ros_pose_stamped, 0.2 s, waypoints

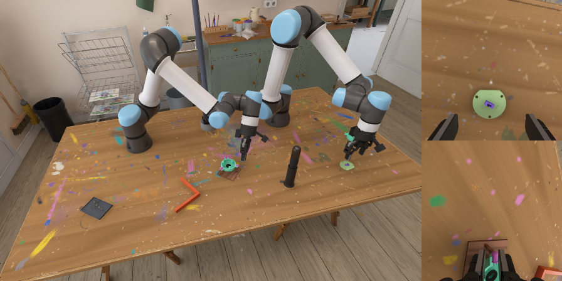R 401 88 91, 39 -28 -88, 74 -47 48, 16. L 531 567 97, 1 -1 -100, 18 -98 1, 76. Camera 1172 -193 853, -77 13 -63, 21 98 -6
right_pose: {position: {x: 0.4006, y: 0.0877, z: 0.0912}, orientation: {x: 0.851, y: 0.464, z: 0.109, w: 0.222}}
right_gripper: {position: 0.0156}
left_pose: {position: {x: 0.5313, y: 0.5669, z: 0.0972}, orientation: {x: 0.996, y: 0.089, z: 0.003, w: 0.007}}
left_gripper: {position: 0.0764}

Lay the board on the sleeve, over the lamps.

left_pose: {position: {x: 0.5264, y: 0.5672, z: 0.0745}, orientation: {x: 0.996, y: 0.091, z: 0.001, w: 0.005}}
